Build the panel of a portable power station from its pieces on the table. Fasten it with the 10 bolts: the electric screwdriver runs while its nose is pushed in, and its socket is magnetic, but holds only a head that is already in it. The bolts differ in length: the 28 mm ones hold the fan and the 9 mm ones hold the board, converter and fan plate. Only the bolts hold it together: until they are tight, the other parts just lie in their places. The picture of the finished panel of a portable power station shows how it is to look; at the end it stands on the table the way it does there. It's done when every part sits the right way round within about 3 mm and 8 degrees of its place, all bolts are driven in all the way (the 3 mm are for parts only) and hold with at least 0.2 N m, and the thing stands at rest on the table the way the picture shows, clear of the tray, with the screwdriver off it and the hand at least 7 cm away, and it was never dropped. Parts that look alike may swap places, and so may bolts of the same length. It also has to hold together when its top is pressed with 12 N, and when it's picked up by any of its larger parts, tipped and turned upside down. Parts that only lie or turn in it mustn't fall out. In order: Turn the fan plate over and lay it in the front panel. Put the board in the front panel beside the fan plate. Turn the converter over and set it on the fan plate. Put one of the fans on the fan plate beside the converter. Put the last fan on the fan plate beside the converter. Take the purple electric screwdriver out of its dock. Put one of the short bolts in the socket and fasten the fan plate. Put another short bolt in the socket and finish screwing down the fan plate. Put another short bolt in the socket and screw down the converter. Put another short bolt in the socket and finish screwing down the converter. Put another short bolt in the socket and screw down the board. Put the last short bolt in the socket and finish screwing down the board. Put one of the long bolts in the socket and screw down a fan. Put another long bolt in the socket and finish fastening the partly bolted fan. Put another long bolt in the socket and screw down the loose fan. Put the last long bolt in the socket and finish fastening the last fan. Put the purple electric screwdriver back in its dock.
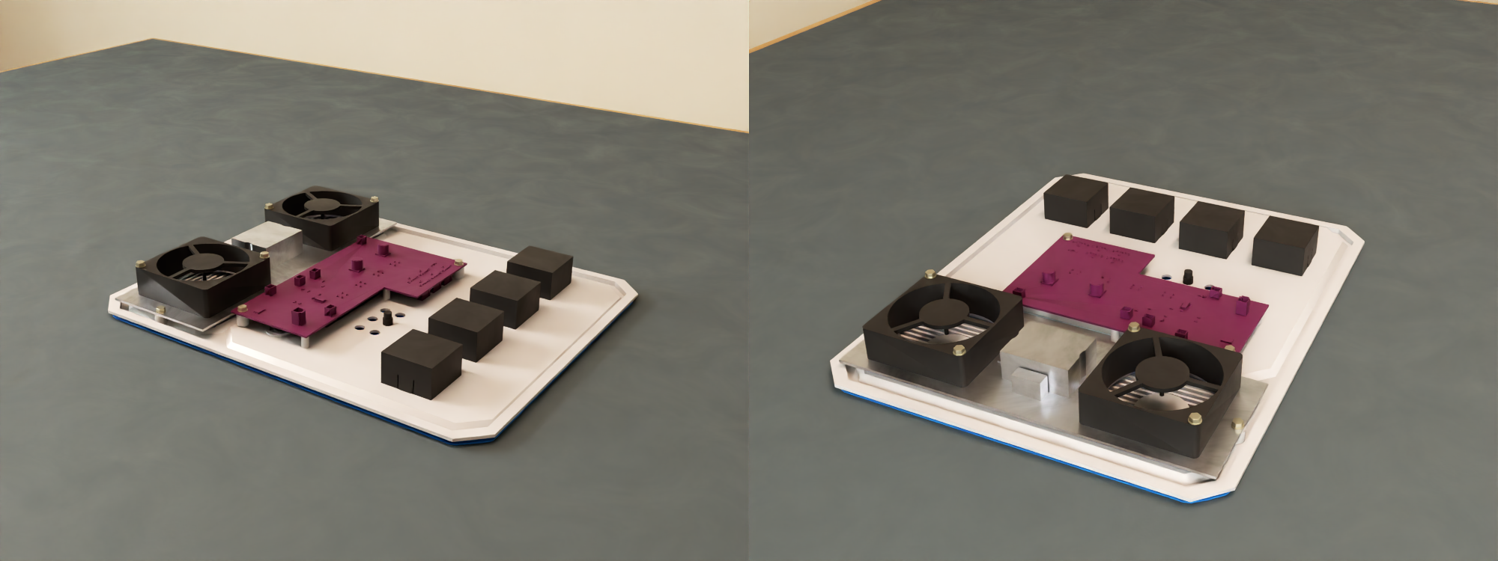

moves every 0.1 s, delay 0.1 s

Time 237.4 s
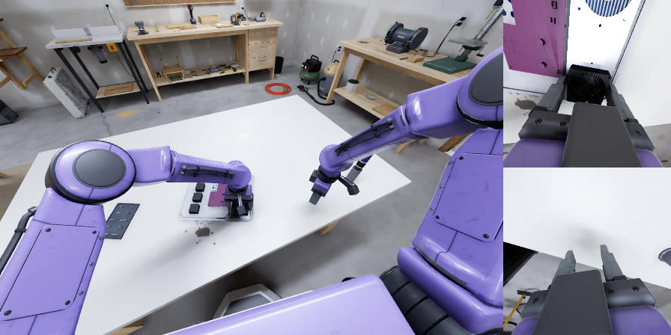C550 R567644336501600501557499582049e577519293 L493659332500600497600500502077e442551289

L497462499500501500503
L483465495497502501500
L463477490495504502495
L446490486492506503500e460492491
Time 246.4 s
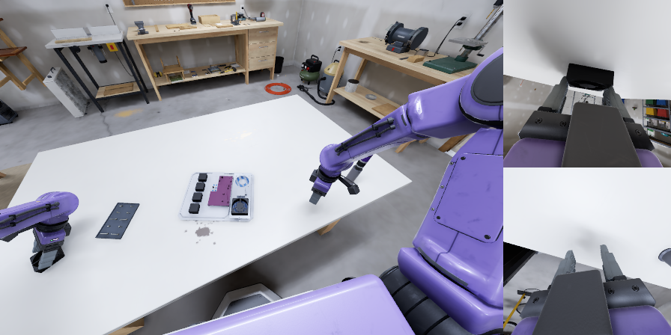C550 R567644336501600501557499582049e577519293 L327659281456569443580502441068e380567255

L502476501500501500500
L505466502499502500500
L515465508499507500500e497475485
L529474516499513500500
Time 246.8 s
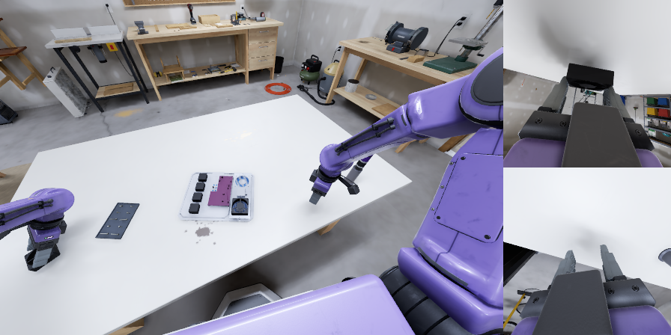C550 R567644336501600501557499582049e577519292 L327652282455569444580502439068e379562252

L542486523500519500500
L548495526500522500500
L550499527500523500500e508486504
L550499527500523500500
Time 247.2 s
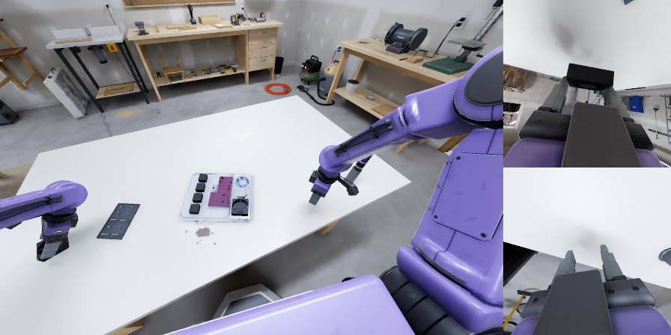C550 R567645336501600501557499582049e577519293 L339647288444569453566503425068e380555250

L550500527500522499500e509491510
L550499528500522499500
L551500528499523499500e512493515
L551500529500523500500
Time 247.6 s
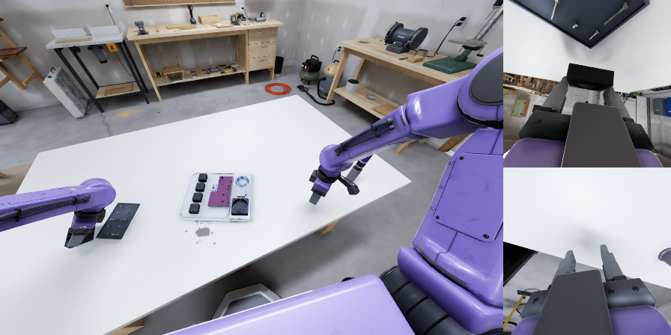C550 R567644336501600501557499582049e577519293 L357646298434569470543502410068e383550254

L551500528500523500500e513496517
L551500528500523500500
L551500527500523499500
L551500528500523499500e516498518
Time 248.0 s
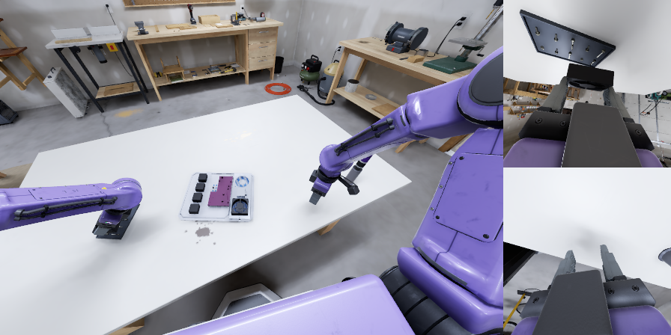C550 R567644336501600501557499582049e577519293 L374646308428569490516502401068e388548260

L552499529501523499500
L553500529500523500500e517501519
L553500529500523500500
L554500528500523500500e519503518
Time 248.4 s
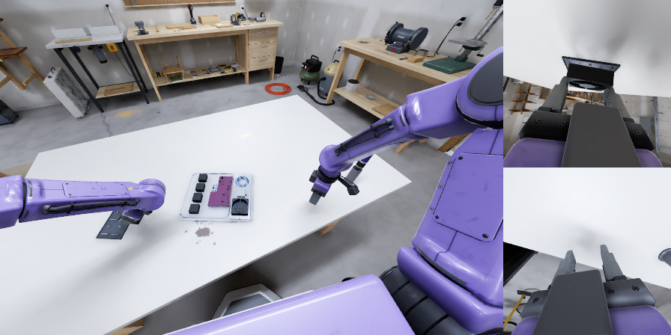C550 R567644336501600501557499582049e577519293 L392646318428569511487502401068e395547267

L554500528500523499500
L554499528501523499500
L554499528501523499500e518504516
L554500528500523500500
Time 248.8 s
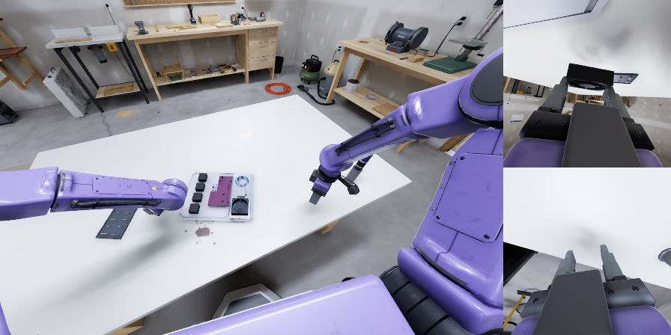C550 R567644336501600501556499583049e577519293 L411645329434569530460502408068e402548274

L554500528500523500500e517508515
L555500528500523500500
L555499527501523499500e517509512
L555499527501523499500
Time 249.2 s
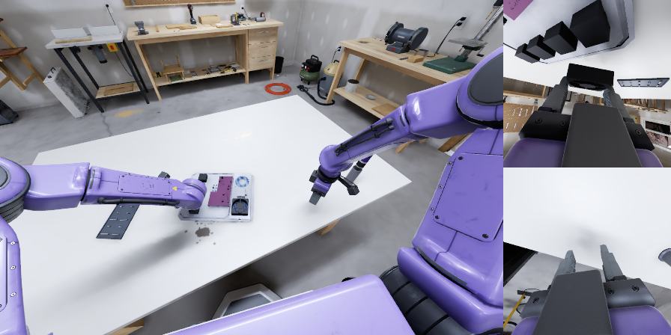C550 R567644336501600501557499582049e577519293 L430645339445569547436501423068e409550279

L555499527500523499500e516510511
L555499528500523500500
L555500527500524500500
L556500526501524500500e517511510
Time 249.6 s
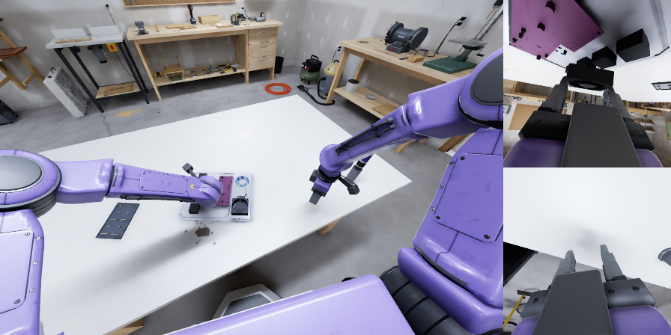C550 R567644336501600501557499582049e577519293 L449645349460569560418502443068e416553284

L556500526501524499500
L556500526500523499500
L556499526500523499500e519513509
L556499525500523499500
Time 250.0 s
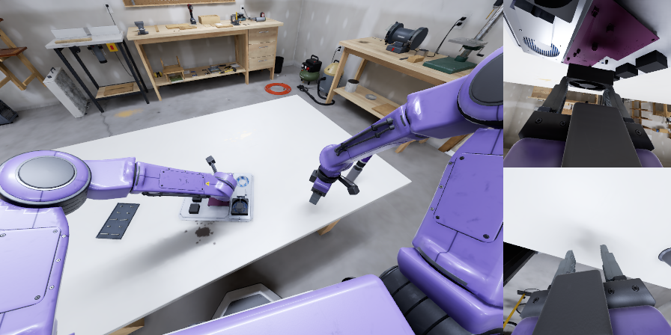C550 R567644336501600501557499582049e577519293 L469645359479569569405502469068e423557288

L549503522501521499500
L539511518501517500500
L525518512501511500500e512520505
L512521506
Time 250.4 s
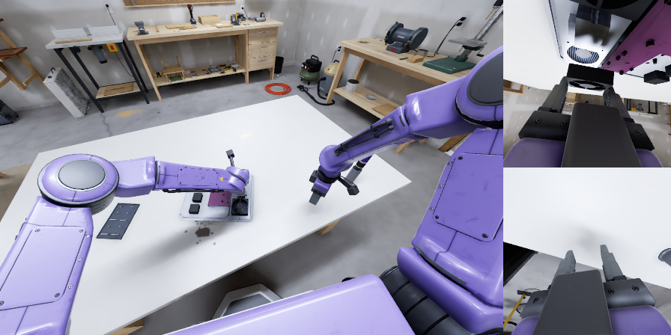C550 R567644336501600501557499582049e577519293 L487647367497569572400502494068e430562291

L503518502
hold
L498503501
hold
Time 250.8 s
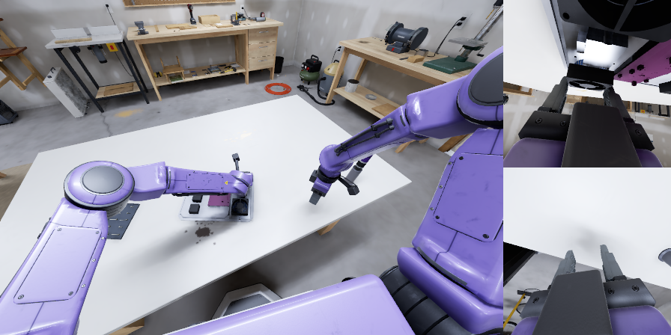C550 R567644336501600501557499582049e577519293 L490653369501569572400502499068e433567292

hold
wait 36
L499502500
L498504500
L499506500
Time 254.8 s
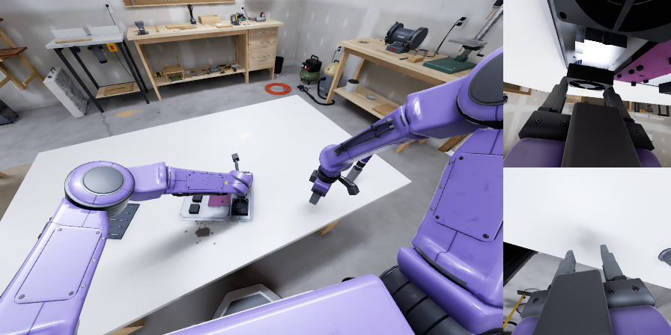C550 R567644336501600501557499582049e577519293 L490653369501569572400502499068e433568292

L499506500
L500505500
L500503500
L500502500
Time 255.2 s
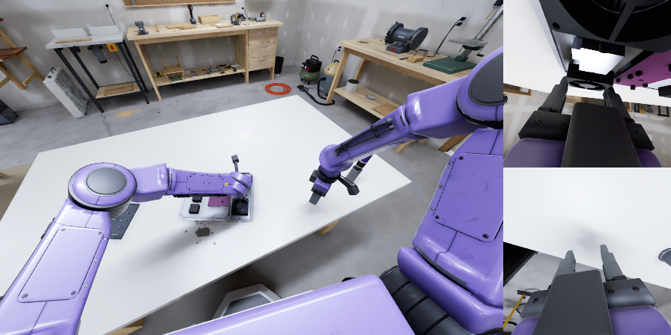C550 R567644336501600501557499582049e577519293 L489656369501569572400502499068e433569292

L500502500
L500502500
L500502500
hold
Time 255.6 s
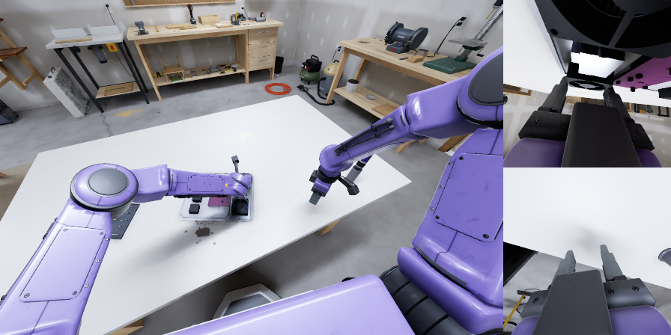C550 R567644336501600501557499582049e577519293 L490656369501569572400502499068e433569292

L500501499
hold
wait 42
L500501500499500500514
L500501500499500500507
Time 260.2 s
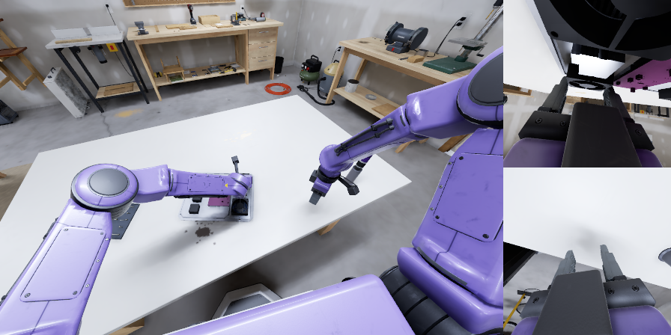C550 R567644336501600501557499582049e577519293 L490657369501569573400502499068e433569292

hold
hold
R502497502 L500497497
R506492506500501500500 L500491491
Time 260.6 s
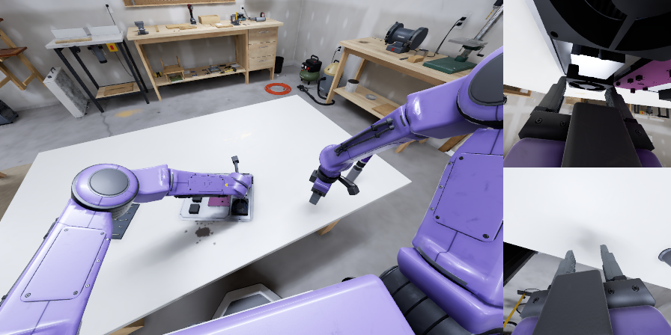C550 R567644336501600501557499582049e577519293 L490657369501569572400502499075e434570292

R512483513500503500505 L499484485e489487497
R519473521500505500500 L499480480
R525465528500507500500 L498478477
R529460532500508500500 L497474473
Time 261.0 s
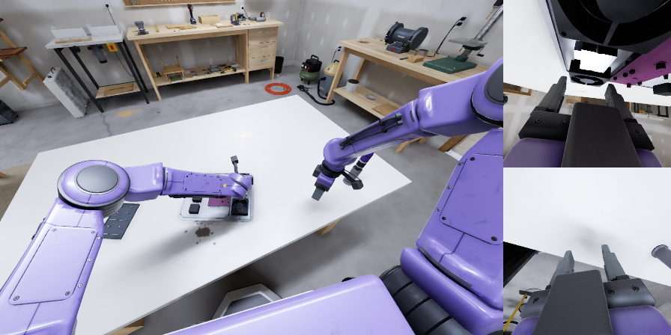C550 R570639340501600501559499581054e580518290 L489652365501569572400502499075e431566291

R531458534500508500500 L489473472498497498500
R532457535500508500500 L472479475495491495500e470478487
R532457535500508500505 L456488480491486493496
R532457535500509500500 L445495484489483492500e458489482
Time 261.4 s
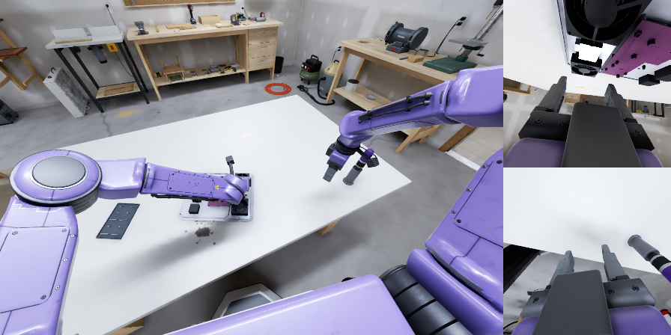C550 R580624352500600500566499575054e585518287 L486644355500571571400505495075e424557288

R532459535500509500508 L441498486488483491496
R536462535500511499500 L441499486489482491500
R540467535500513499500 L441499486489482491496e459494474
R544474536500516499500 L442498487488482491500
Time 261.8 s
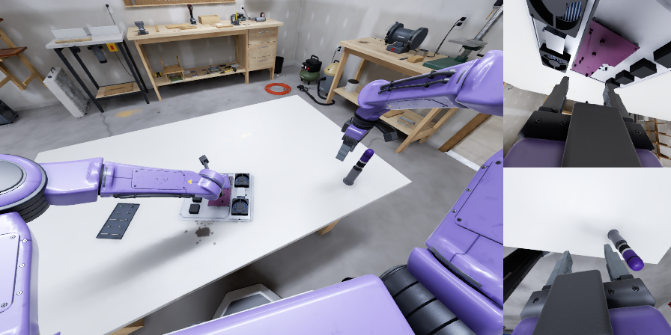C550 R592610364500600500574500567062e588520289 L466642349495579561404513474067e409553281

R545483534500519500504 L441498488488482490496
R544492530500521500500 L441499487488482490500e464500470
R541499522501521500500 L442499487488482491496
R535503512501522500500 L442499486488482491500
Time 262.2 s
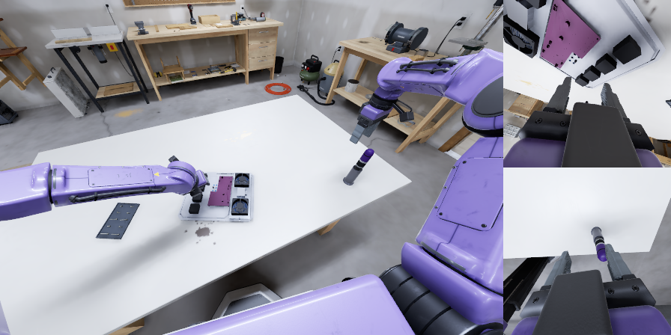C550 R607602376500600499587500549066e589528298 L446641344493587548414519452059e396551270

R527505500501522499500 L442498487488482491496e472506470
R518507487500522499500 L442498486489482491500
R511508478500520499500 L442499486489482491496
R505507475500517500500 L442499486489482491500
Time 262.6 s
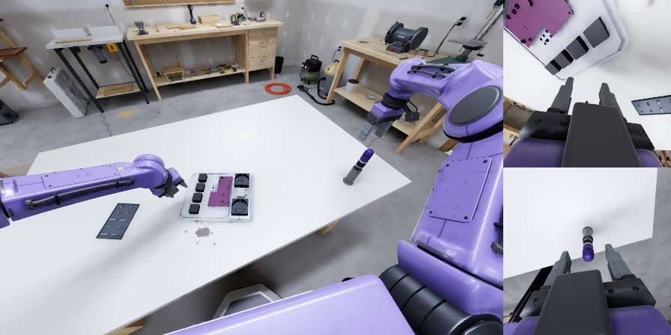C550 R618604378500600500597500524066e591533301 L426641339495594534429520432051e385554259

R503506479500513500500 L443498487488482491496e484510477
L444499488488483491500
L445499488488483491496
R500500500 L445499488489483491500
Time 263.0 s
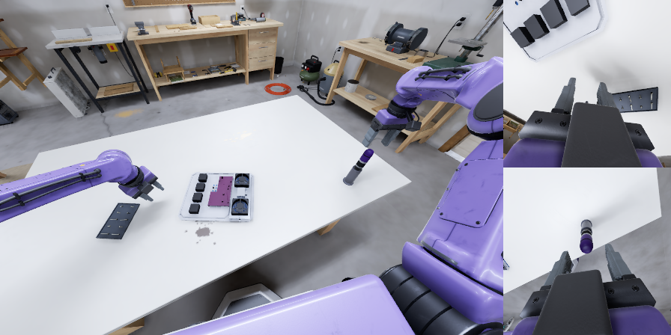C550 R619606371500600500600500507066e592528296 L407640334500598520448517416043e379557251

R500500500500500500500 L445497487489482491496
L445497487489482491500
L446496487489483491496
L448497488489484491500e499509503
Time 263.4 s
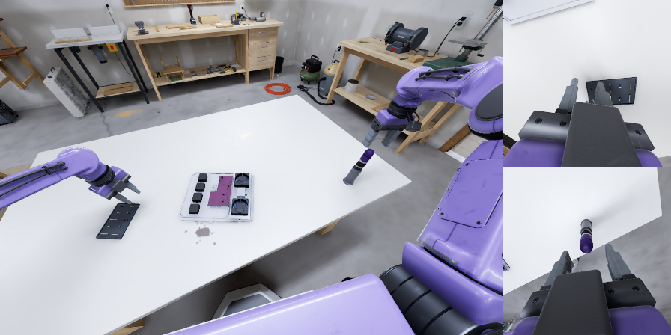C550 R619606370500600500600500507066e592528296 L388639329509599508469510405035e377559247

L456497490491486493496
L468499492493490495500
L480499495496494497496
L489499497498496498500
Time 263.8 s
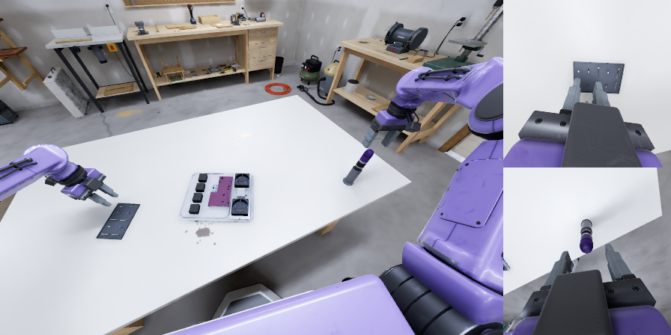C550 R619606370500600500600500507066e592528296 L372639325518598499487501401027e377562248

L494499499499498499496
L497500500499499500500
L498500500499500500496
hold
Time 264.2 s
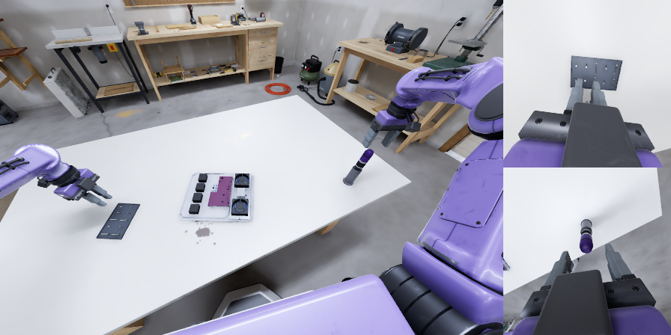C550 R619607370500600500600500507066e592528296 L369638324520598497490499401019e377563249

L500500500500500500496
hold
hold
hold
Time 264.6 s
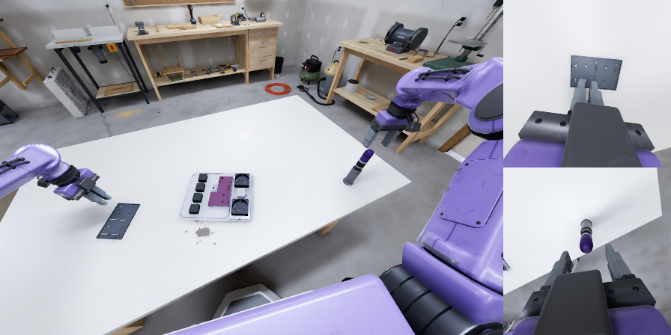C550 R619606370500600500600500507066e592528296 L368639324520598497490499401011e377563249

hold
hold
L500499500500500500503
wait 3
L500500500500500500503
L500500500500500500496
hold
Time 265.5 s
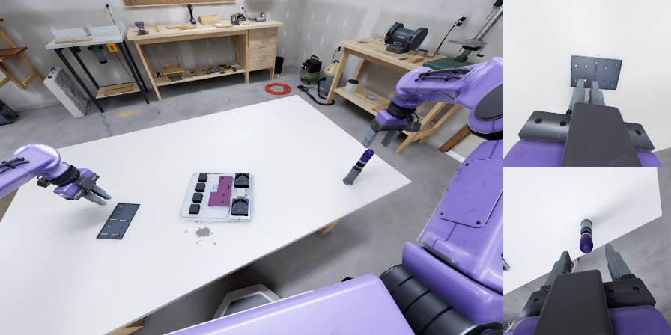C550 R619607370500600500600500507066e592528296 L368638324520598497490499400014e377562249

hold
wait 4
R499507498
R498517496
R498528496
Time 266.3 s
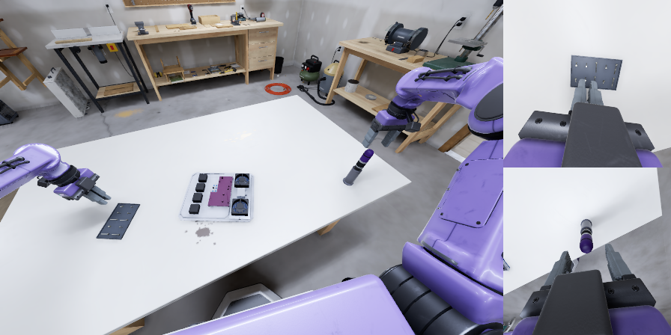C550 R619607370500600500600500507066e592528296 L368638324520598497490499400009e377563249

R499535497
R500540499
R501541499
R501535500
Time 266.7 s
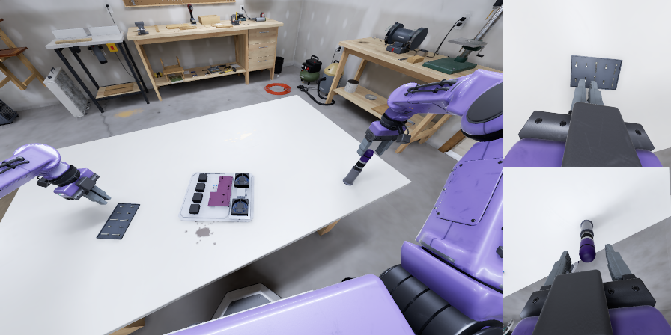C550 R619618369500600499600500507066e592531298 L368638324520598497490499400009e377563249

R500527500
R500518500
R500514499 L500500499
hold
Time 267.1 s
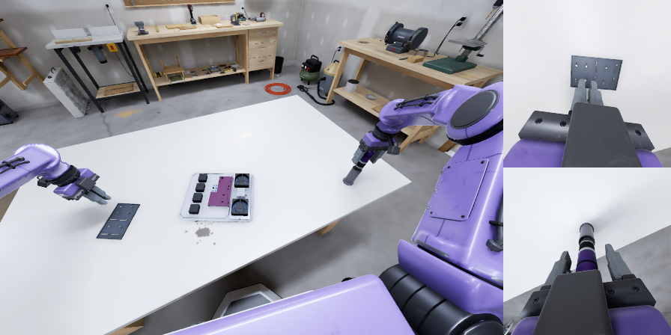C550 R619629369500600499600500507066e593535301 L368638324520598497490499400009e377562249

R500504500
hold
R500500500500500500460 L500500500
R500500500500500500460
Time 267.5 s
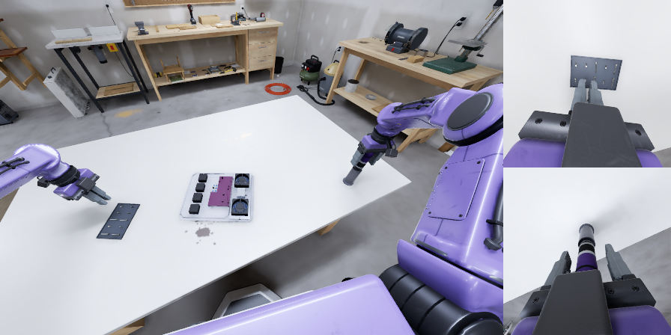C550 R619631369500600500600500507066e593536302 L368638324520598497490499400009e377562249

R500500500500500500460
R501500500500500500468
hold
hold
hold
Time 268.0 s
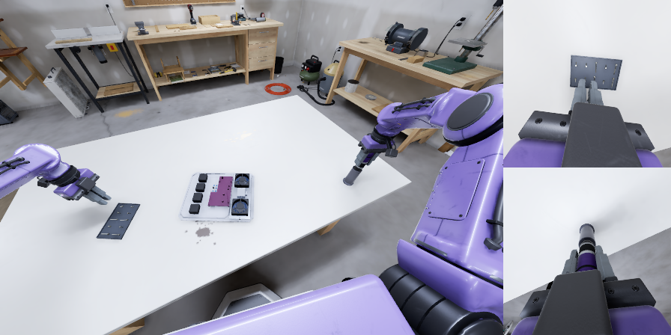C550 R619631369500600499600500507032e594536302 L369639324520598497490499400009e377562249

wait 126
Re511502494
Re521505489
Re528509485
Re530512484
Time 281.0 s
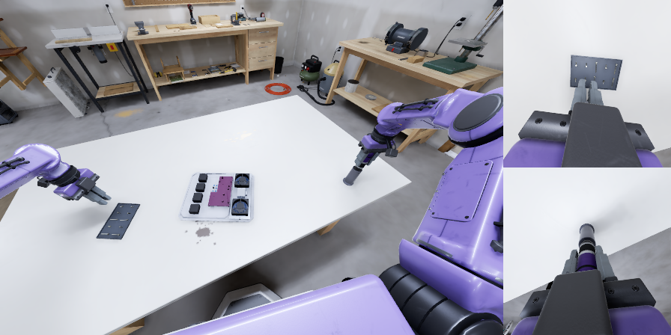C550 R619631369500600499600500507032e597537300 L369639324520598497490499401009e378562249

Re530515485
Re530517485
Re528519486
Re527522486
